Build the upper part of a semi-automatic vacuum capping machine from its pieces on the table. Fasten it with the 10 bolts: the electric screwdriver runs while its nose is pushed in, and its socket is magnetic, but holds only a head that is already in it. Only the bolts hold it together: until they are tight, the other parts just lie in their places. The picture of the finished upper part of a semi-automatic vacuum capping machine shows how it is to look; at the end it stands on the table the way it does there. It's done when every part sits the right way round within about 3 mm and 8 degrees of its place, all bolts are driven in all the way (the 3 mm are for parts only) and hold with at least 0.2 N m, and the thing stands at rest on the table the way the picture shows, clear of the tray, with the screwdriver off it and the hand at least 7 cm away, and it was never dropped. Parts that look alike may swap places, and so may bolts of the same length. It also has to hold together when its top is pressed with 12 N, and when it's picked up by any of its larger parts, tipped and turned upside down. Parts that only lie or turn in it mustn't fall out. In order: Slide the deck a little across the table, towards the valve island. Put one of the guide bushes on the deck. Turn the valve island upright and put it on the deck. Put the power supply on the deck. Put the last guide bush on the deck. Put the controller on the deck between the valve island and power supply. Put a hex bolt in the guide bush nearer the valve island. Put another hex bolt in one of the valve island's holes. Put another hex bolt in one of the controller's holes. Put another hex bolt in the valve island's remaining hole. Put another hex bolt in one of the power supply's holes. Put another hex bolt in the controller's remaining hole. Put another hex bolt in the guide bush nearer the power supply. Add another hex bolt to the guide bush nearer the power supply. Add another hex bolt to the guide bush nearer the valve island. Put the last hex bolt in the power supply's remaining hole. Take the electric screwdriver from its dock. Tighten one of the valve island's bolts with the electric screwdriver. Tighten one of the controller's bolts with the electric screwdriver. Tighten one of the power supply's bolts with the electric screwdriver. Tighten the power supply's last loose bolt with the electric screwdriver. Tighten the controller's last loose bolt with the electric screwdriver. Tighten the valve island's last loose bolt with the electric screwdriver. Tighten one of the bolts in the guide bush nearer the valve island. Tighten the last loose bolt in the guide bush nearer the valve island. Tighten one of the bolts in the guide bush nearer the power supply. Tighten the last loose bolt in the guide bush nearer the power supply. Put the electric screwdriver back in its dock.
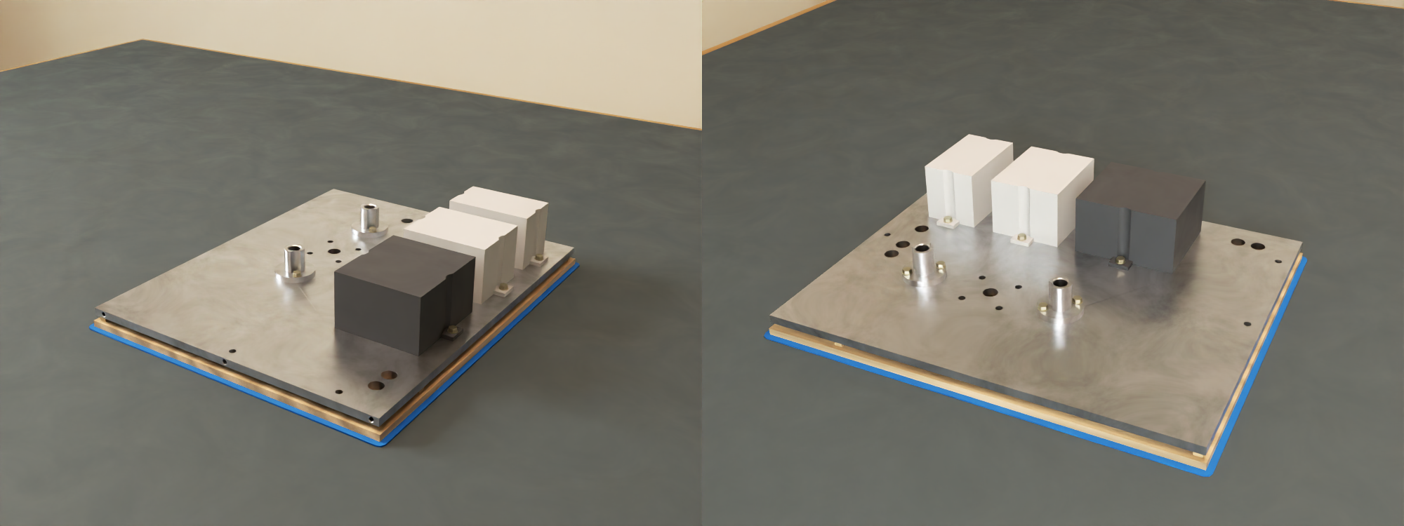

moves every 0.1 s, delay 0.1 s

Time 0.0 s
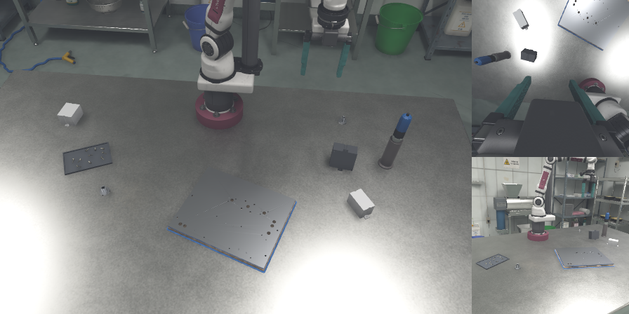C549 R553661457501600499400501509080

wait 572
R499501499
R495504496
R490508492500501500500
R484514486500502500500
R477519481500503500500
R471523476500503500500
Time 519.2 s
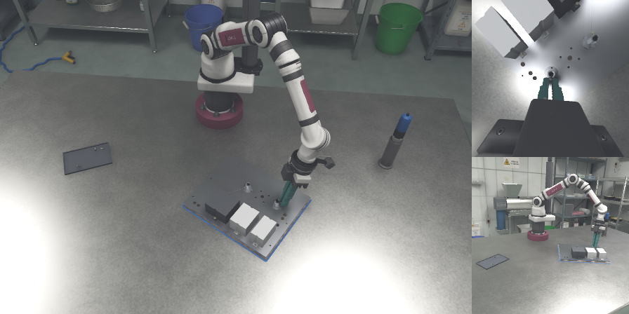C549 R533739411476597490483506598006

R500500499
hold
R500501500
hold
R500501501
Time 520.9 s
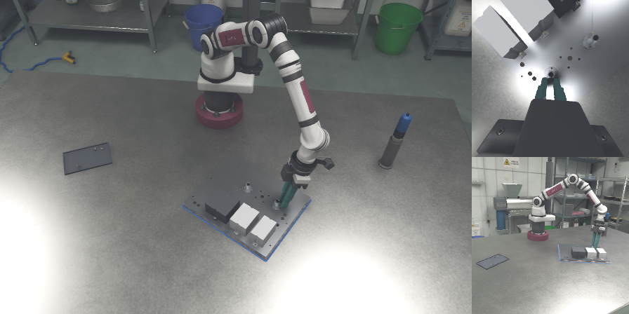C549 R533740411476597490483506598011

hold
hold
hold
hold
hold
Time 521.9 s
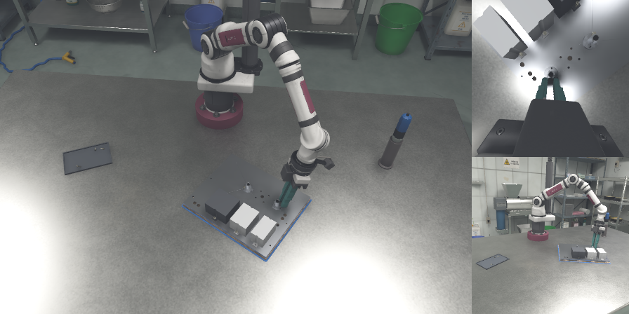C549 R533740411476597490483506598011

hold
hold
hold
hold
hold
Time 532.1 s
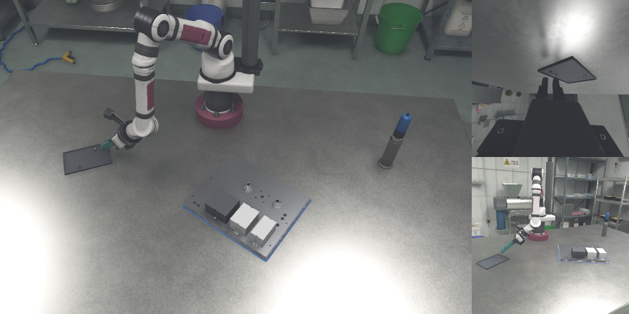C549 R390738465432566533456500410009

R497506501
R499503500
hold
hold
hold
hold
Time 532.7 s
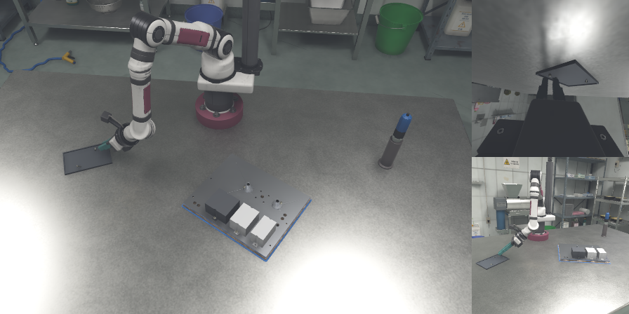C549 R389740465432566533457500410009

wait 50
R500500500500499500500
R499502501500498500500
R497503502500498500500
R497504503501498500500
R497504503501498500500
R497503502
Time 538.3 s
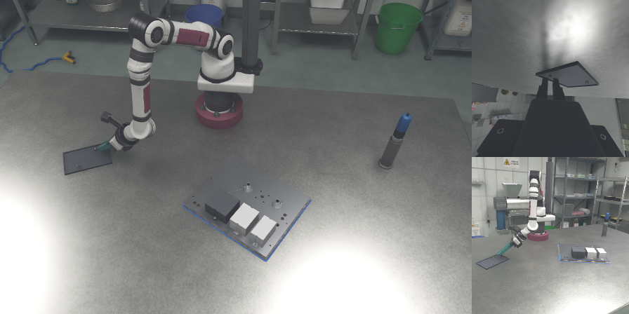C549 R388741466431565531460501408009

R498503501
R499503500
R500503500
R500503500
hold
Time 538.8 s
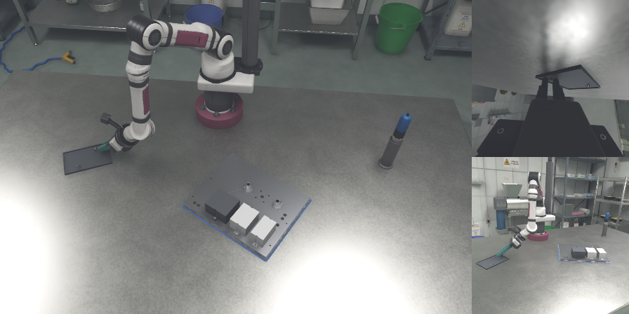C549 R387743467431565531460501408009

R500500500
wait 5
R500500500500500500491
hold
hold
hold
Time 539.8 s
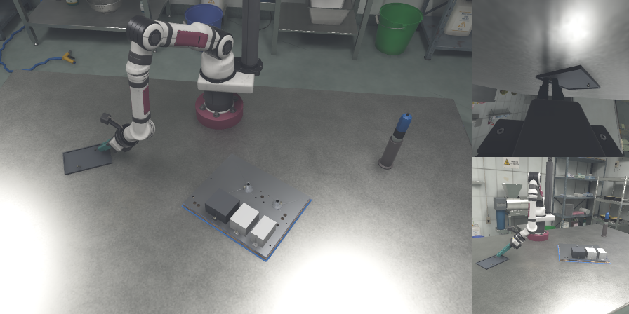C549 R387743467431565531460501408006

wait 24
R500496500
R500492500
R504487498500500499500
R510483496501500498500
R521483491503501497500
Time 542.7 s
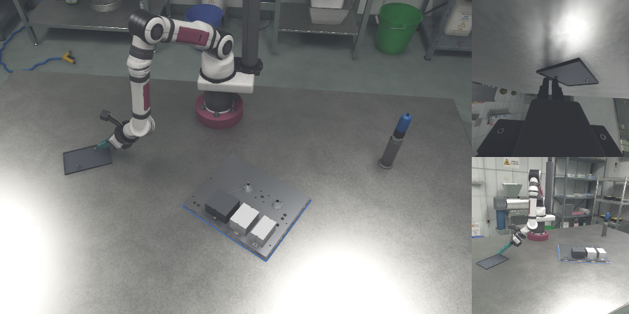C549 R389737466432566531461502408006

R532486487504503494500
R541491483505503492500
R547495480505502490500
R550497479504502488500
R551499478503502486500
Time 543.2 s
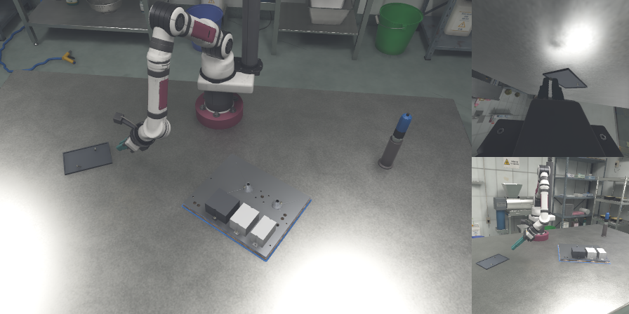C549 R412732456442572538459515410006

R551499478503502485500
R552498477502501484500
R552498477500500483500
R551498478500499483500
R551498478499498482500
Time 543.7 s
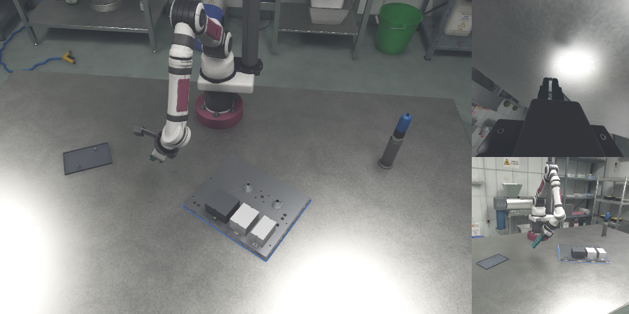C549 R440731444463584541465529411006

R553498476498498481500
R553499475497498481500
R553501475496497481500
R552501475494496480500
R552500475493495480500
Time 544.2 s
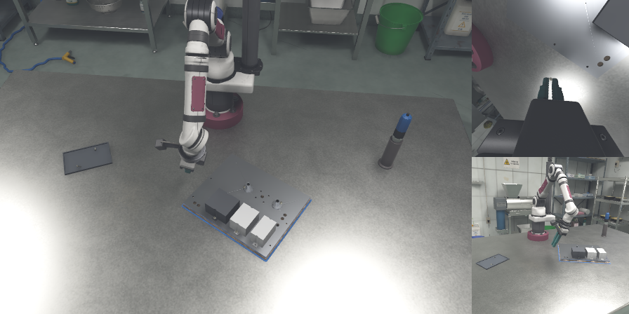C549 R469731432490593535482533407006

R552500475493495480500
R553501475492495480500
R554501476491494479500
R555501477490494479500
R555501476489494480500
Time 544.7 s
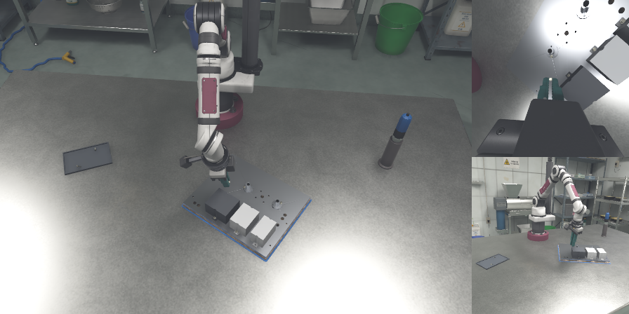C549 R498731419521595522503522403006

R553501477488494480500
R547504479489494482500
R540507482490496485500
R529510488493498489500
R518512493495499493500
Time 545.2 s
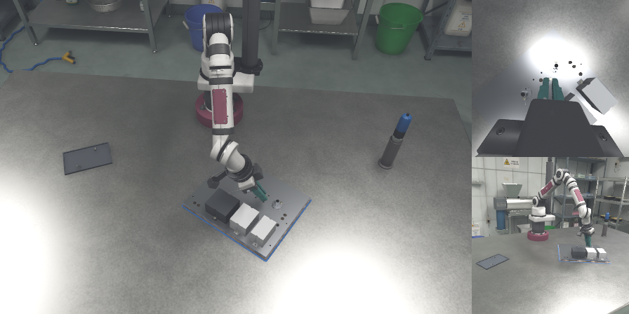C549 R522735409547588510516502401006

R510512497
R504509499
R501504500
hold
hold
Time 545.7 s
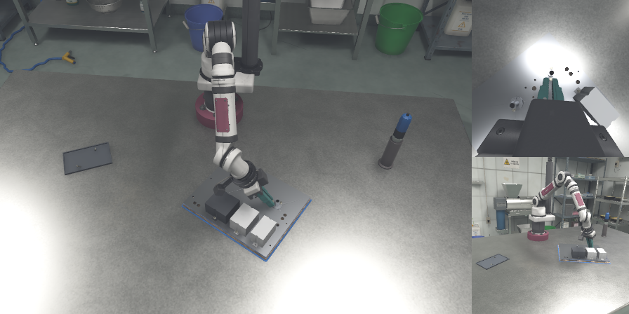C549 R524738408548587508516501401006

hold
hold
hold
hold
hold
hold
hold
hold
hold
hold
hold
hold
hold
hold
hold
hold
hold
hold
hold
hold
hold
hold
hold
hold
R501501500
R502502500
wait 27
R501501500499500500500
R501502500496500500500
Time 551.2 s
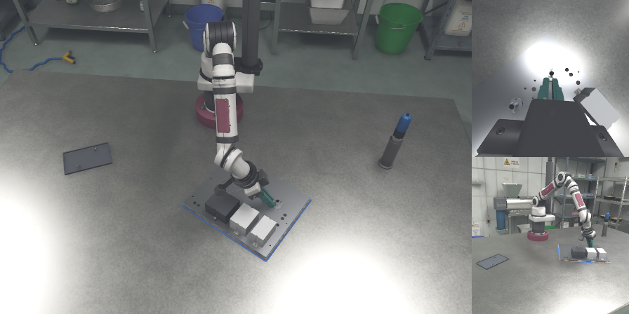C549 R525739408548587508516500401006

R500502500494500500500
R500501500
R500502500
hold
R500500500
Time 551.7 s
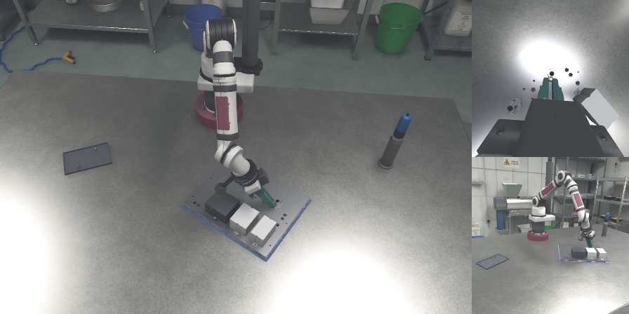C549 R525740408548587503516495402006

hold
hold
hold
hold
hold
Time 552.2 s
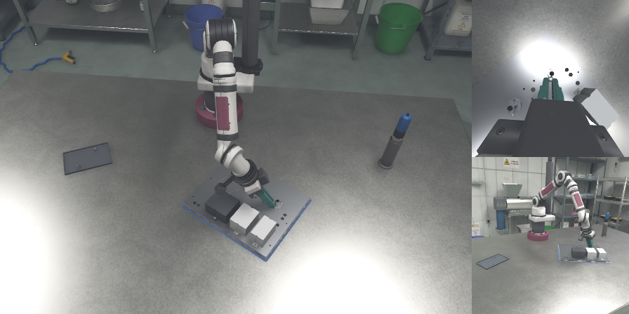C549 R525740408548588503516495401006

hold
hold
R499501500
hold
R499501500
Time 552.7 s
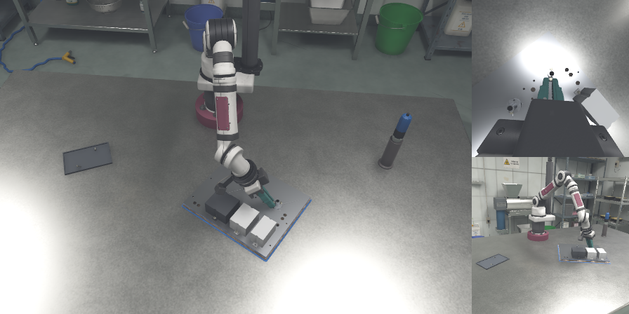C549 R525740408548588503516495401006

hold
hold
R500500499
hold
R500500500
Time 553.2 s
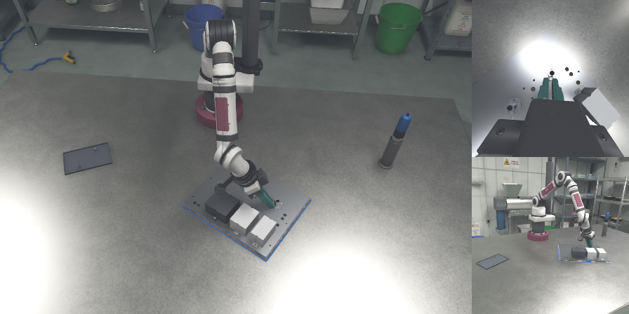C549 R525740408548588504516495401006

hold
hold
hold
R500501500
hold
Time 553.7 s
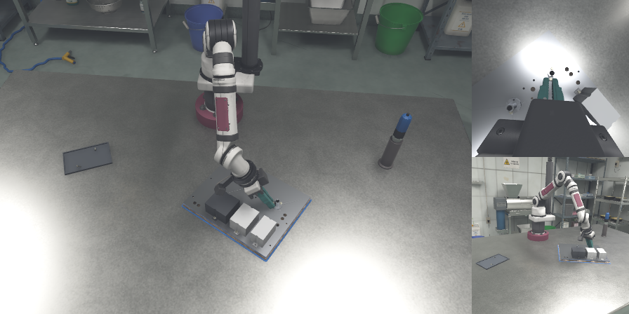C549 R525740408548588503516495401006

hold
R500501500
hold
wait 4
R500500500500500500514
R500500500500500500505
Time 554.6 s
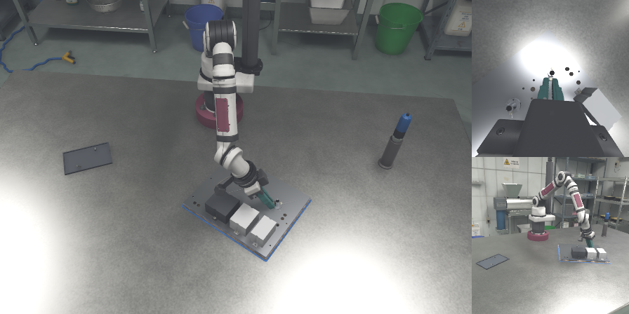C549 R525741408548588503516495401006

hold
hold
hold
hold
hold
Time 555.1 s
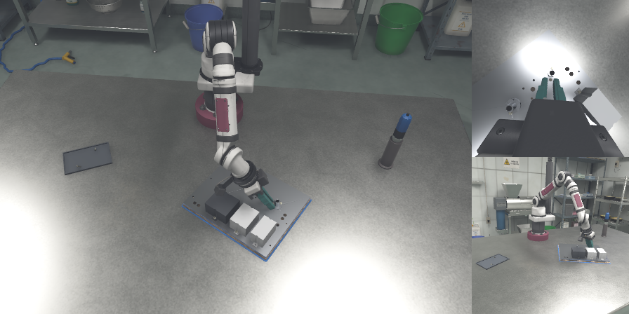C549 R525741408548588503516495401011

hold
hold
hold
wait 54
R499499500
R498496500
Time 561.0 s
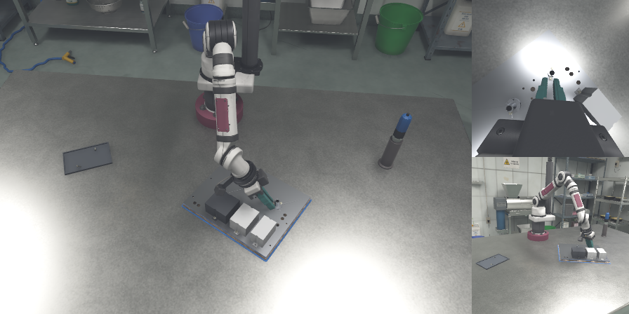C549 R524740408548588503516495401011

R496491501
R493486503
R487485507501501502500
R480487513503502504500
R472492520504504506500
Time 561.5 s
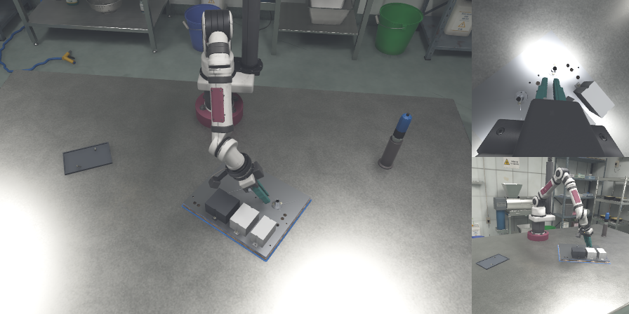C549 R518734411546589504515496401011

R464497525506506508500
R457501526508507511500
R452503522509508514500
R450504519510510517500
R448505517511511518500
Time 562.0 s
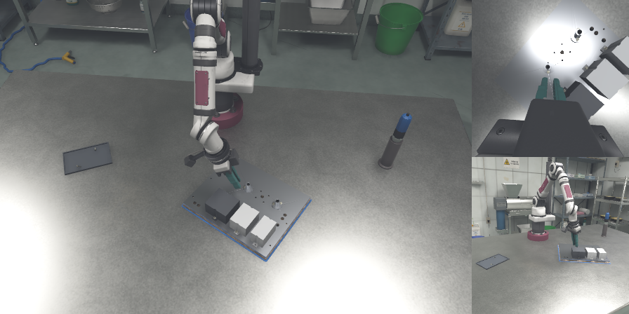C549 R495734423527596510499511401011

R446505514512512519500
R445504511513512520500
R445504510513512521500
R445503508512513521500
R445502507512513521500
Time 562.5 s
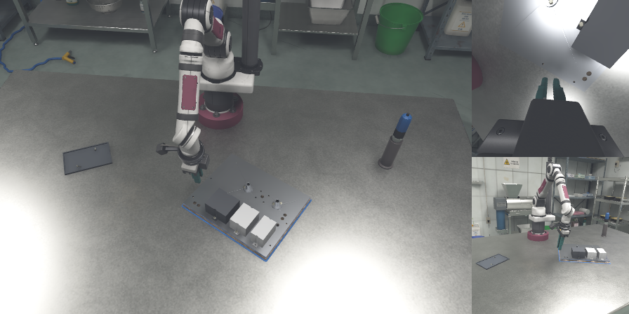C549 R465736429498596528469526409011

R445501507512512521500
R446500507512511520500
R447500509511511519500
R448501512511511519500
R448502514511511519500
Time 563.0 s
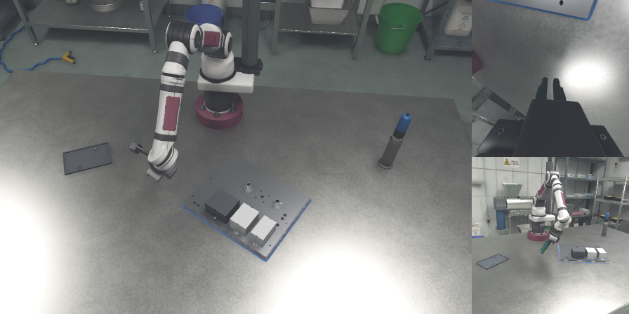C549 R436736434476583550440528425011

R448502515510510519500
R449501517510510518500
R451500520510510517500
R452500522510509517500
R453500524510509517500
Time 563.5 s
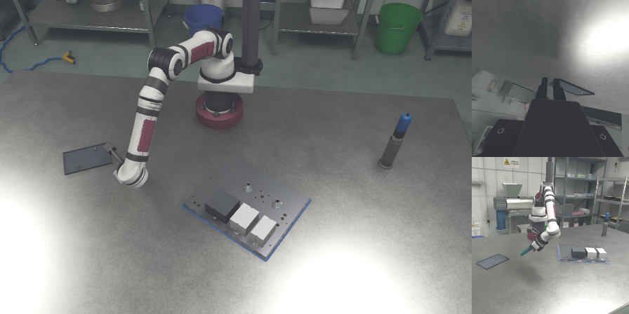C549 R406735445465560572418517446011

R455500527510509516500
R458501529509509515500
R462503530508508514500
R468505528507506512500
R476508522505503508500
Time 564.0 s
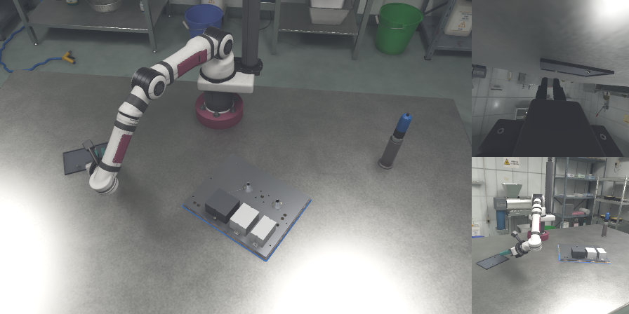C549 R387736459465542584408504460011

R485509516503501505500
R492508510
R497506505501500501500
hold
hold
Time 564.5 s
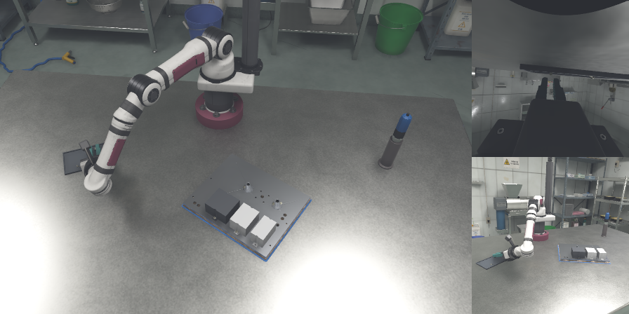C549 R382740464465538586408501462011

R500500500
hold
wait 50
R499502501500502500500
R499503502500503500500
R499503503499503500500
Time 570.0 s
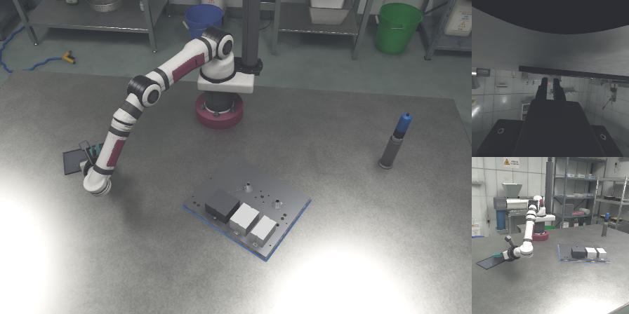C549 R382740465467538587407501465011

R499504503500502500500
R499504503500501500500
R499503503
R499502501
R499502500
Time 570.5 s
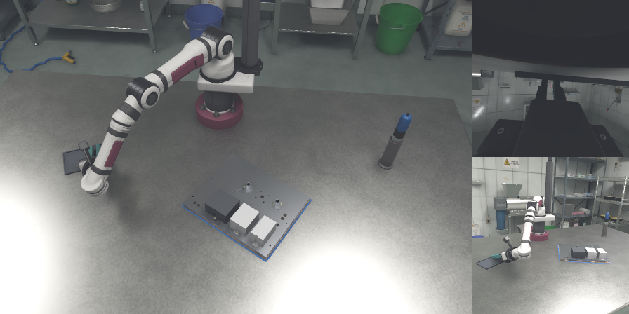C549 R382742466469538587406501466011

R499502500
R499502500
R500503500
R500500500
hold
